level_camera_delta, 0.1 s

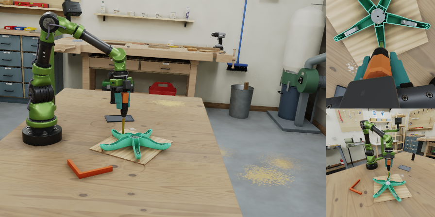R -148 451 1439, 13 99 -11, -65 0 -76, 36. Camera 626, 2 30 95, 100 -7 0

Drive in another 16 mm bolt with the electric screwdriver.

R499504499501500500490
